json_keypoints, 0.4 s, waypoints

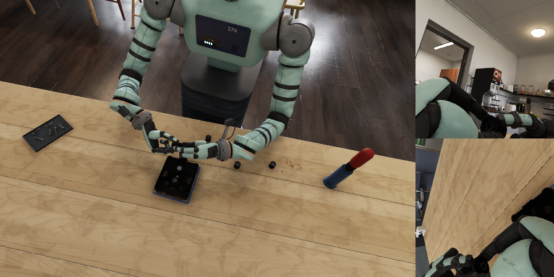R 526 -5 958, 0 98 21, 57 17 -80, 5, tips 13 25 104, 13 48 106, 6 38 53. L 525 5 961, 5 -97 -23, -82 10 -56, 4, tips 13 -28 105, 13 -52 105, 6 -37 61. Base. Camera 846 158 1554, -53 -12 -84, -32 94 7
{"right": {"points": [525.9, -122.5, 933.3, 518.9, -7.2, 968.3, 533.4, -2.9, 947.9], "thumb": [13.2, 25.2, 104.4], "index": [13.2, 48.4, 105.8], "middle": [5.8, 37.9, 52.6]}, "left": {"points": [519.3, 121.0, 988.8, 515.0, 5.7, 953.8, 534.8, 3.3, 967.3], "thumb": [12.7, -28.1, 104.8], "index": [12.8, -52.4, 105.4], "middle": [5.7, -37.1, 61.3]}, "base": [0.0, 0.0, 0.000]}

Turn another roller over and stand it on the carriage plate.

{"right": {"points": [525.9, -122.5, 933.3, 518.9, -7.1, 968.1, 533.2, -2.9, 947.9], "thumb": [13.2, 24.1, 104.4], "index": [13.3, 49.3, 105.6], "middle": [5.8, 37.9, 52.4]}, "left": {"points": [519.4, 121.2, 988.9, 516.7, 5.6, 955.2, 533.2, 3.7, 966.4], "thumb": [13.7, -37.1, 101.8], "index": [14.8, -42.4, 102.4], "middle": [5.7, -37.2, 56.8]}, "base": [0.0, -0.2, 0.000]}
